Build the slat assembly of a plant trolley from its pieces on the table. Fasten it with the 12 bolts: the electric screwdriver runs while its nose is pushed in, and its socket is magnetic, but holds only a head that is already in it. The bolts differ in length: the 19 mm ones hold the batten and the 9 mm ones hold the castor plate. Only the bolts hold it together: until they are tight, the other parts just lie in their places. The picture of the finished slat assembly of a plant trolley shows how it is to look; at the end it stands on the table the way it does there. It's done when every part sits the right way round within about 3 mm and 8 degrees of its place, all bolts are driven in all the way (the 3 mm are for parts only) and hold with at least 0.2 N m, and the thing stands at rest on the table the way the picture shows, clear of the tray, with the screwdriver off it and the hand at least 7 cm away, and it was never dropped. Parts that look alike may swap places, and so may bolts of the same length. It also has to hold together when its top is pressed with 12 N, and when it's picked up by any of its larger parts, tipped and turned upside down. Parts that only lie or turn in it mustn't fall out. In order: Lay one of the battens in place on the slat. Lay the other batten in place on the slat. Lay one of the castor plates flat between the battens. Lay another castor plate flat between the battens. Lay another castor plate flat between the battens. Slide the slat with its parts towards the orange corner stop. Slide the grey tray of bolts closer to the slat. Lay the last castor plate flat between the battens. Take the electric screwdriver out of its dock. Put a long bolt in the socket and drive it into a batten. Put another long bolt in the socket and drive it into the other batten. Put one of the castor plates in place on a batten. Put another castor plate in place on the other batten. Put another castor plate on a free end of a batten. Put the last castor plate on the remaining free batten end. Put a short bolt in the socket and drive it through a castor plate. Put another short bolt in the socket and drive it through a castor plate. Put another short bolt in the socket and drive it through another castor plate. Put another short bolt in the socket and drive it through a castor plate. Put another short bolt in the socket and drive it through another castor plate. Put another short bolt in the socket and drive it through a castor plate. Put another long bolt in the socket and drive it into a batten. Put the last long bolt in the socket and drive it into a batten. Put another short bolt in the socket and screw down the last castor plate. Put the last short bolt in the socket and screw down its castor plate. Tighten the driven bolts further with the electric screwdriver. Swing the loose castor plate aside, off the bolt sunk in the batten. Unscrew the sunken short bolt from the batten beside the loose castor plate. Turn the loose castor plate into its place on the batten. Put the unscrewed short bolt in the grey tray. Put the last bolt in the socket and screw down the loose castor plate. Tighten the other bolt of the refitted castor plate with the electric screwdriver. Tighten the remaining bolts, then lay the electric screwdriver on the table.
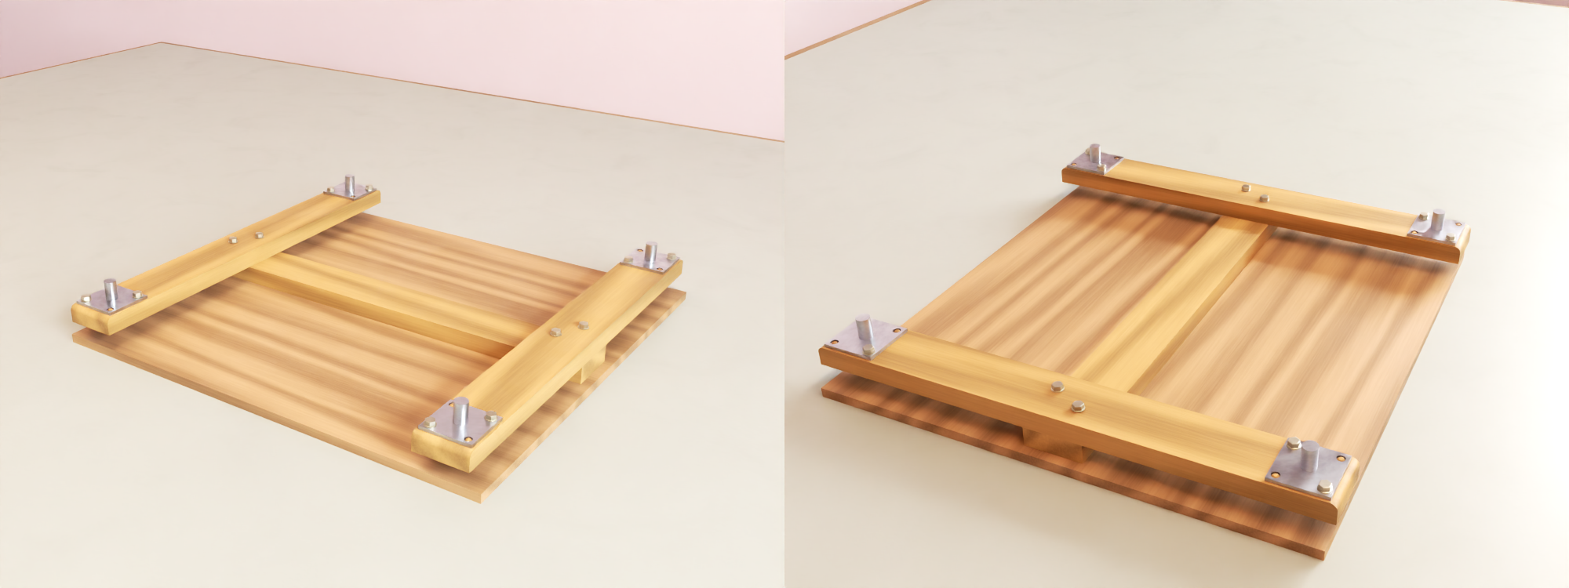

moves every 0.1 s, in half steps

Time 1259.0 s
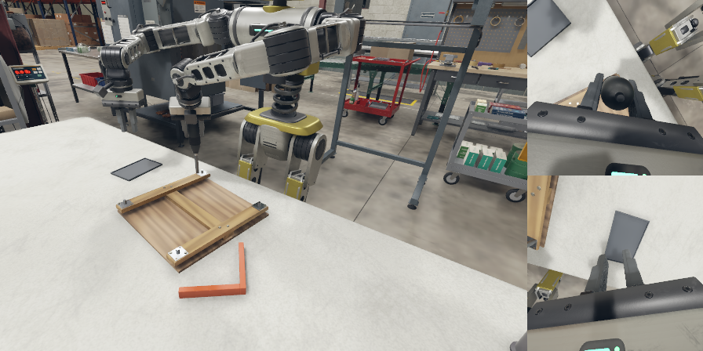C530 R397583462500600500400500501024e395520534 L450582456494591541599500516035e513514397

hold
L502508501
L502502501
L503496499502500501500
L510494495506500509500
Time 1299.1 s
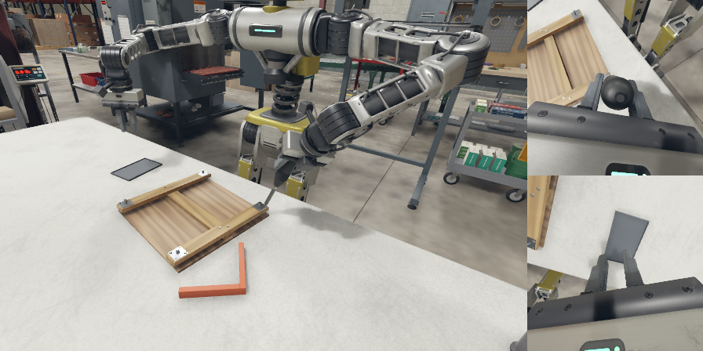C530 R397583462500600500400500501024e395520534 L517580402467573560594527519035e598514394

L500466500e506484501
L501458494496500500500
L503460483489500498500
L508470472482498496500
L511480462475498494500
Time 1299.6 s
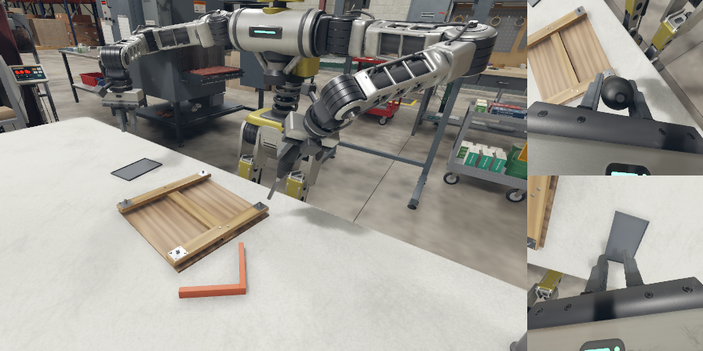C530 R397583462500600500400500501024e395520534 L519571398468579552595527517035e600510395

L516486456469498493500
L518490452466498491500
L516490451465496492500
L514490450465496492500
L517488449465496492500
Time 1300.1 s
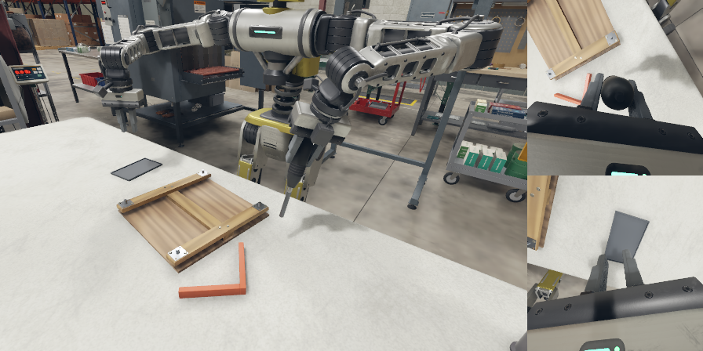C530 R397583462500600500400500501024e395520534 L523569385474594523596524512035e604508398

L520488449466496491500
L517488449466498491500
L517488449466498491500
L517490449463496491500
L517492449463496491500
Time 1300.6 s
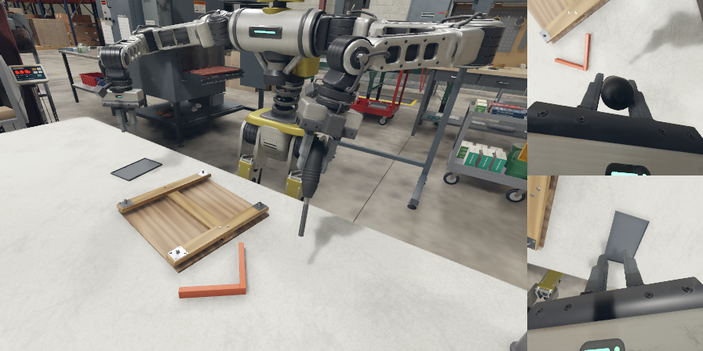C530 R397583462500600500400500501024e395520534 L528566371482598491598519508035e606507399

L515504448465498492500
L515518448466498491500
L516536451466496491500e496500495
L515548453463496491500
L514554450463498491500
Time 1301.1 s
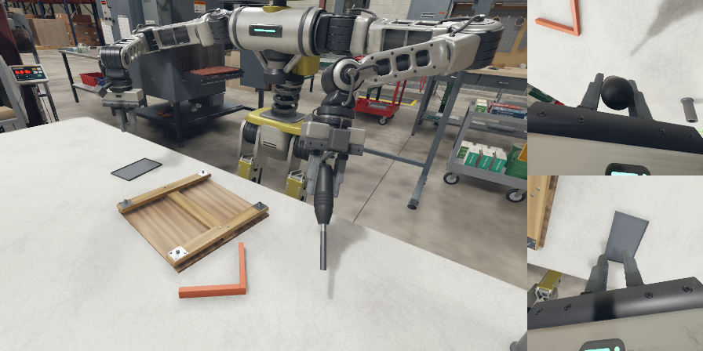C530 R397583462500600500400500501024e395520534 L532575358490591459599513505035e605507399

L516556451466498491500
L518556452466496491500
L519556453464496490500
L519556453463498491500
L519558453465498492500
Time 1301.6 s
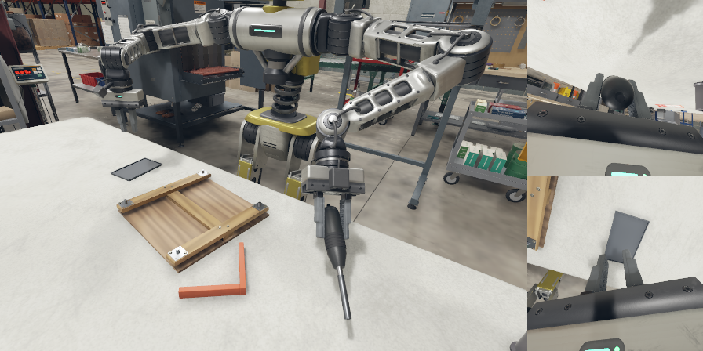C530 R397583462500600500400500501024e395520534 L536590344498573432600507505035e600513395

L519558453466496491500
L517558454464496490500
L515556457466496491500
L514554462471498494500
L511548471477498495500
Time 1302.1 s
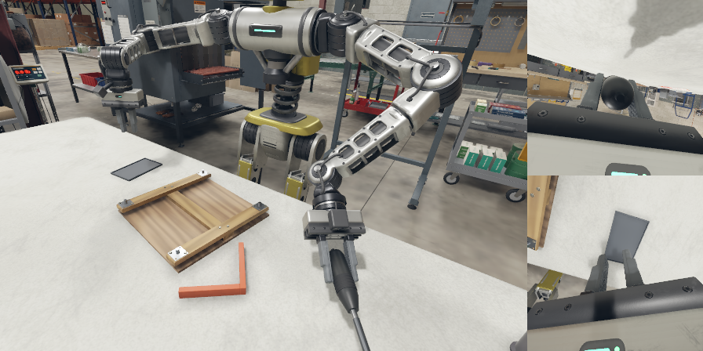C530 R397583462500600500400500501024e395520534 L540603333504553415600502506035e589524391

L508548484484498495500
L504546493e463532496
L503544499
L500538500
L499534502
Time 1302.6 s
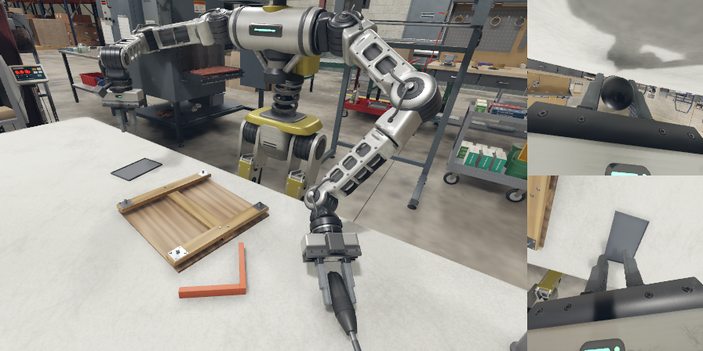C530 R397583462500600500400500501024e395519534 L540616331506547412600500507035e580533391

L500522500
L502514501
L502508501
L501506503
L502504501
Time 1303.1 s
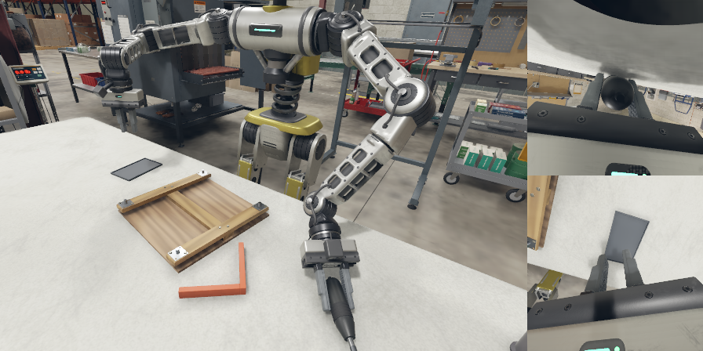C530 R397583462500600500400500501024e395519534 L541620331506547412600500507035e578536391

L500504500
L500504500498500499500
hold
hold
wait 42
L500504500502500501522
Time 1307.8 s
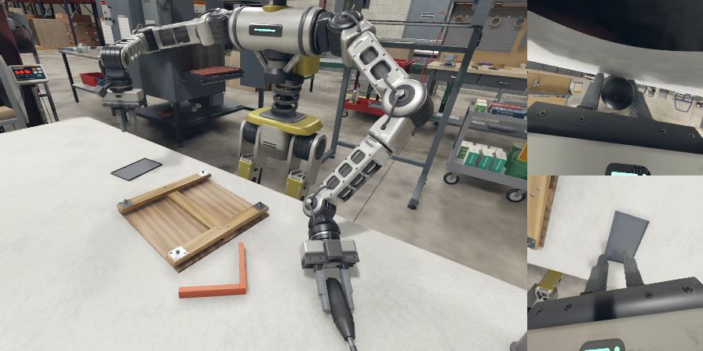C530 R397583462500600500400500501024e395519534 L541620331506545411600500507035e578536391

hold
hold
L500502500
L500498500
L500492500
L500482500
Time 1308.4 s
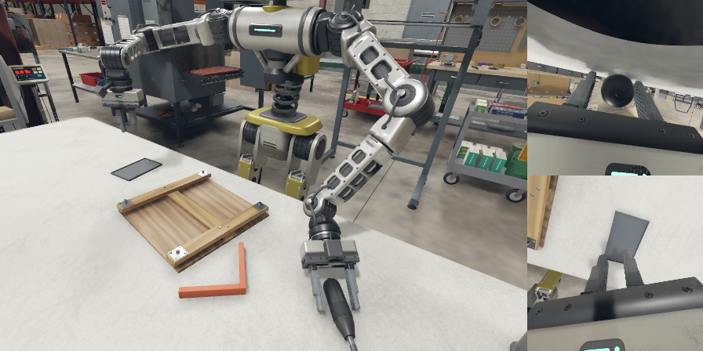C530 R397583462500600500400500501024e395519534 L541620331506546411600500507057e578536391

L502468501
L503456499
L498448499
L496446500
L498450499
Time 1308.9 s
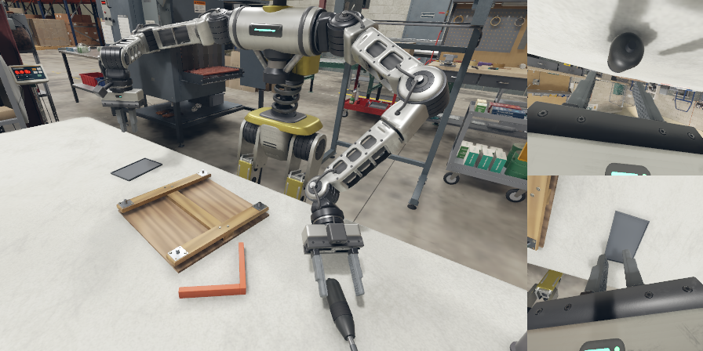C530 R397583462500600500400500501024e395519534 L540608331506546411600500507057e584529391

L501462498
L502474497
L501484498
hold
hold
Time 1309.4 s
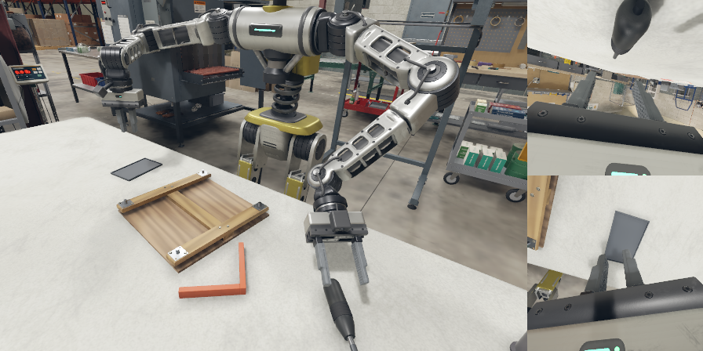C530 R397583462500600500400500501024e395519534 L541602331506546411600500507057e588526391

hold
hold
hold
hold
hold
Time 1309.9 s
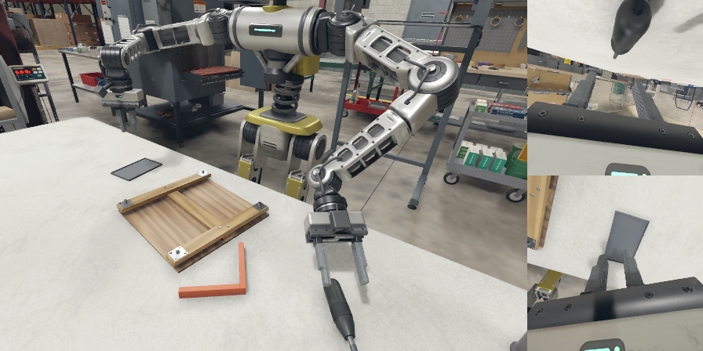C530 R397583462500600500400500501024e395519534 L541602331506546411600500507057e587526391

hold
hold
hold
hold
hold
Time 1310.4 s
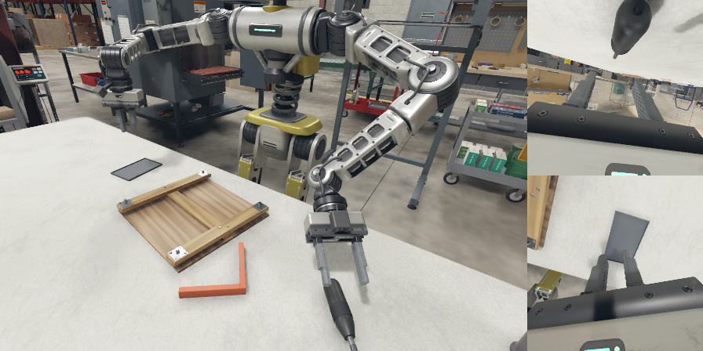C530 R397583462500600500400500501024e395519534 L541602331506546411600500507057e587526391

done
